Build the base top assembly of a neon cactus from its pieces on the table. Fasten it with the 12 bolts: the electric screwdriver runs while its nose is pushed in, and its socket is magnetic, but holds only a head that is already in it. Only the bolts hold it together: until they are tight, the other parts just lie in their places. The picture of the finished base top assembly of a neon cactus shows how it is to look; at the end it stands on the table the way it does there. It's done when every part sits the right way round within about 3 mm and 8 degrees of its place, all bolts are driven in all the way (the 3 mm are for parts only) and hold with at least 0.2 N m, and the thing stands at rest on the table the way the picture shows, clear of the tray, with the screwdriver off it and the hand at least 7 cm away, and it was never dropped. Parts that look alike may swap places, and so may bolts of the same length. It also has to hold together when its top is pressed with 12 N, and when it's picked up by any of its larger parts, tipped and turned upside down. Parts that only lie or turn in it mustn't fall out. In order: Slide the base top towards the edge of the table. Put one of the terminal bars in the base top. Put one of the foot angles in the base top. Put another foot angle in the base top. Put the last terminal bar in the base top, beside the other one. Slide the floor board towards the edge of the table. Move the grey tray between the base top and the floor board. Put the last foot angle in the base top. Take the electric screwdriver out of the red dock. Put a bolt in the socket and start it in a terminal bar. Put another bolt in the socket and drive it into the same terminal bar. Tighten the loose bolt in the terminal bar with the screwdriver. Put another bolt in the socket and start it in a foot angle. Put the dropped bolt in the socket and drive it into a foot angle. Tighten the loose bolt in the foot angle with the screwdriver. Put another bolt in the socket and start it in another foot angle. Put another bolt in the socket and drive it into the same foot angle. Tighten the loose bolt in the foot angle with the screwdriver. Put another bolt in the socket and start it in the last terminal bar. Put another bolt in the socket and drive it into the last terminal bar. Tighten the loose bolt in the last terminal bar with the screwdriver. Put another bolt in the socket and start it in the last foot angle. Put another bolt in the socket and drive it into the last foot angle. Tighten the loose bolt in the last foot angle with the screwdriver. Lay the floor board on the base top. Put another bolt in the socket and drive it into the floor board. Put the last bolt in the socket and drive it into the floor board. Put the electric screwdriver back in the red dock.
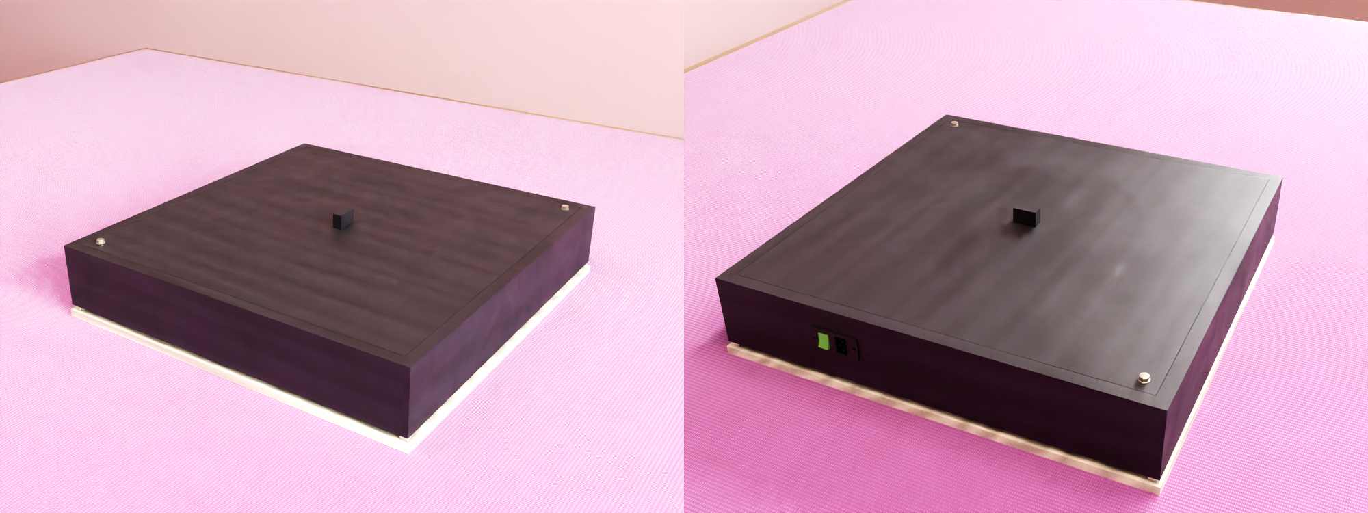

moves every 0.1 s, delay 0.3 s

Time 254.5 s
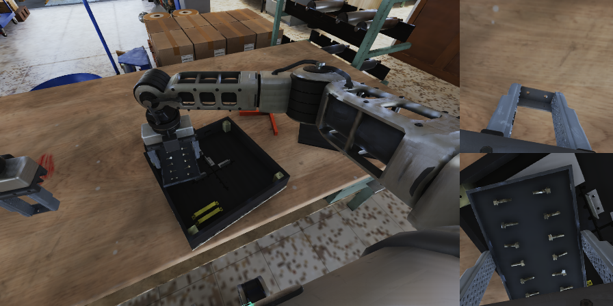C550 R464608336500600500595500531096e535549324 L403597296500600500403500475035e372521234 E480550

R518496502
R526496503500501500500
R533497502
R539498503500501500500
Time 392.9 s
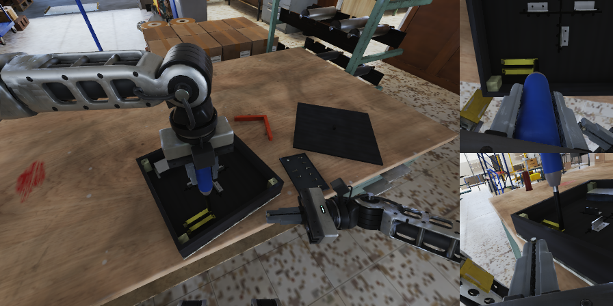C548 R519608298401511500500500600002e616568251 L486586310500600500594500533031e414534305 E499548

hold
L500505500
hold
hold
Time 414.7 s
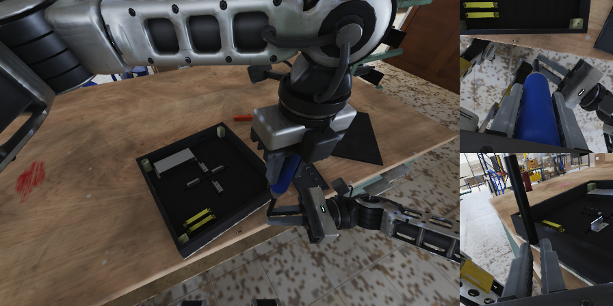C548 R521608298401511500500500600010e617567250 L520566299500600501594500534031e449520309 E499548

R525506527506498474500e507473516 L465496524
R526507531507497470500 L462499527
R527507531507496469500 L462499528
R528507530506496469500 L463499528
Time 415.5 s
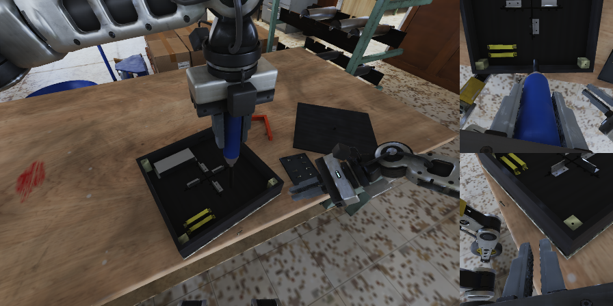C548 R541612317428569499489489599010e620551262 L496563317500600500594500533031e424522307 E499548

R529503531503493469500 L467502525
R530503530503494470500 L474510519
R529505528502494473500 L483517513
R523514522501495481500 L492523506
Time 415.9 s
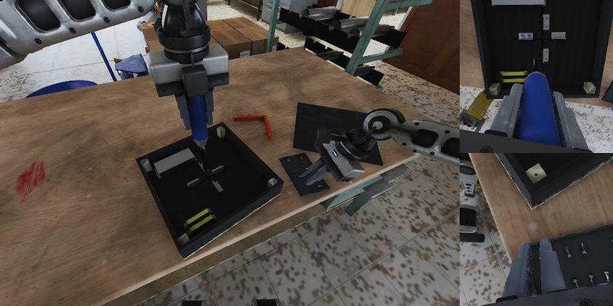C548 R556614331471596499473493596010e614549275 L479563330500600500594500534031e413523304 E499548

R514522515501497490500 L498526502
R506525507500499496500 L501522499
R502520502 L501513499
R500511499 L500505499
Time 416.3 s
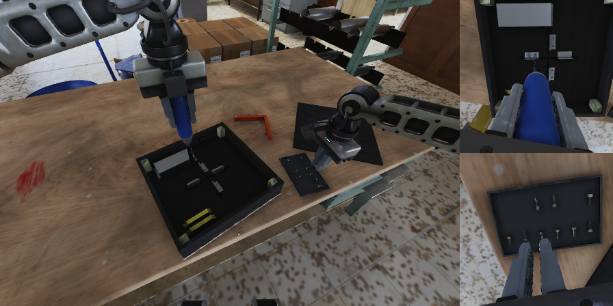C548 R566619341499600500466500594010e607550283 L474573334500600500594500533031e410528303 E499548

R499504499
hold
hold
hold
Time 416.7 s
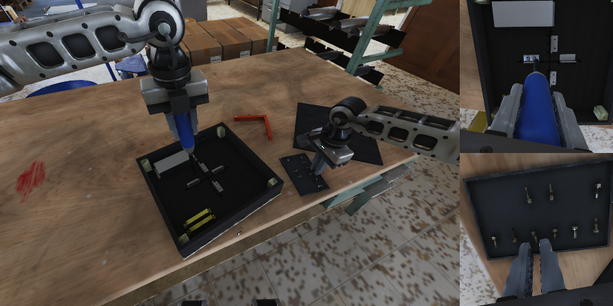C548 R566624342500600500466500594010e606552284 L474577334500600500594500533031e409530303 E499548

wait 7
L500500500
hold
hold
hold
hold
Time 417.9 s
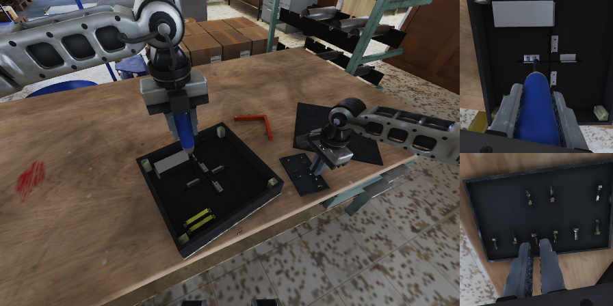C548 R566624342500600500466500594010e606552284 L474577334500600500594500533031e409530303 E499548

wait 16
R500502500500499500500 L501502499
R500503500500498500500 L500505499
R500505500500497500500 L500508499
R500505500 L499509500
R500505500500499500500 L499508499
R500504500 L500506499
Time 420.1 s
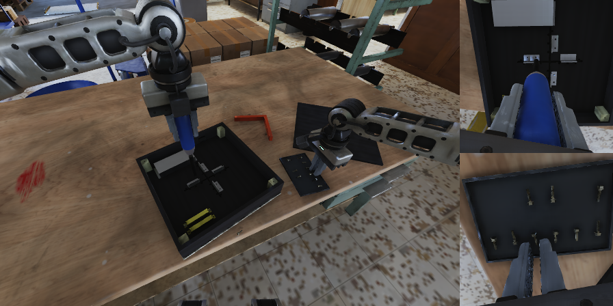C548 R566625342500600500464500593010e606552284 L474578333500600500594500533031e409531303 E499548

R500503500 L500505500
R500502500 L500504501
L500503501
hold
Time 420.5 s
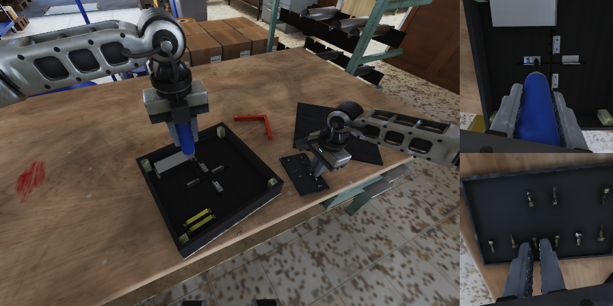C548 R566627342500600500463500593010e605553284 L474582333500600500594500534031e409533302 E499548

hold
R500501500500500500503
R500501500500500500503
R500501500500500500495 L500499500
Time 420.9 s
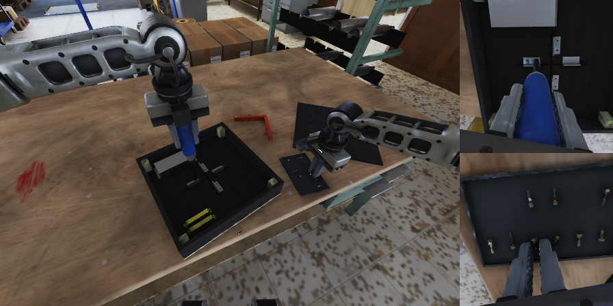C548 R566627342500600500463500593009e605553284 L474583333500600500594500533031e409534302 E499548

hold
hold
hold
hold
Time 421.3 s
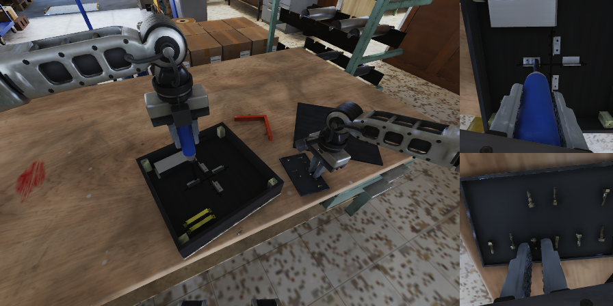C548 R566627342500600500463500593005e605553284 L474583333500600500594500533031e409534302 E499548

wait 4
L500501500
L500504500
L500506500
L500506500
L500504500
hold
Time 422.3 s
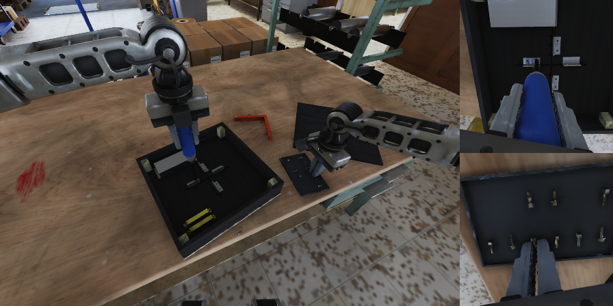C548 R566627342500600500463500593005e605553284 L474585333500600500594500533031e409534302 E499548

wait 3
L500501500
L500500500
L500497500
L500492500
L500488500
L501487500
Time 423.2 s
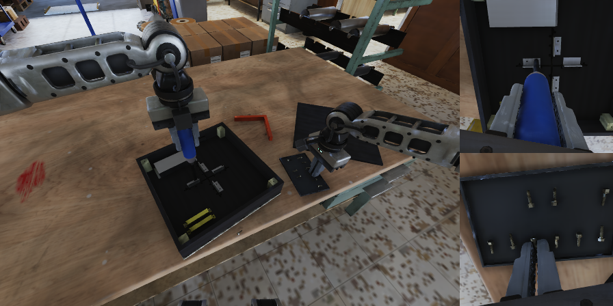C548 R566627342500600500463500593005e605553284 L474585333500600500594500533031e409535302 E499548

L501489500
L500492500
L500495500
hold
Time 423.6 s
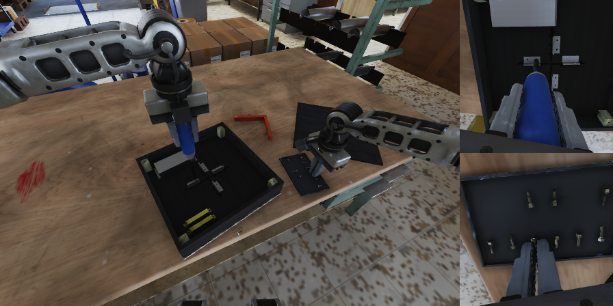C548 R566627342500600500463500593005e605553284 L474581333500600500594500533031e409532303 E499548

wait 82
R499501499
R498501499
R497501498
R497501498
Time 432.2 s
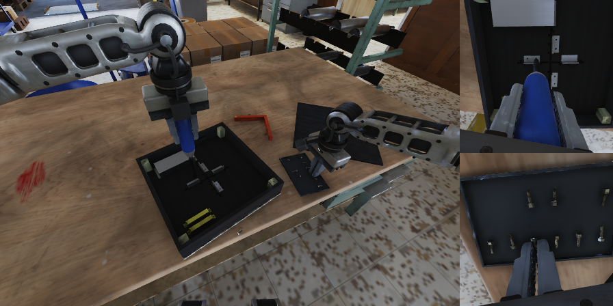C548 R566627342500600500463500593005e605553284 L474580333500600500594500533031e409532303 E499548

R498501499
R499501500500500500495
hold
hold
